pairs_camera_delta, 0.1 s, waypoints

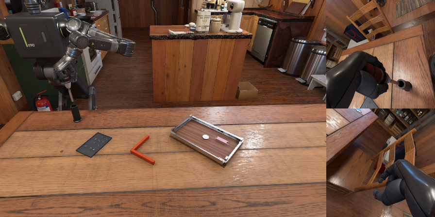R -1062 -3 893, 0 84 54, 5 54 -84, 10, tips 15 29 124, 15 65 125, 6 43 74, -10 40 66, -21 39 60. L -493 -139 972, 0 83 56, 84 -30 44, 27, tips 14 -25 124, 23 -67 125, 5 -67 125, -10 -43 56, -22 -42 51. Base. Camera 658, 0 -84 -54

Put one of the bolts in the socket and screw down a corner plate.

R: position x=-2 y=+0 z=+0 rotation rx=+0.1 ry=-0.4 rz=-0.4 grip=-1 thumb thumb_x=+0 thumb_y=+0 thumb_z=+0 index index_x=+1 index_y=-1 index_z=+0 middle middle_x=+0 middle_y=+0 middle_z=+0 ring ring_x=+0 ring_y=+0 ring_z=+0 little little_x=+0 little_y=+0 little_z=+0 | L: position x=-2 y=-1 z=-1 rotation rx=-0.7 ry=-0.6 rz=+0.1 grip=-15 thumb thumb_x=+2 thumb_y=-29 thumb_z=-11 index index_x=-2 index_y=+15 index_z=-5 middle middle_x=+0 middle_y=+14 middle_z=-6 ring ring_x=+0 ring_y=+0 ring_z=+0 little little_x=+0 little_y=+0 little_z=+0 | base forward=+2 left=+19 turn_left=+0.0
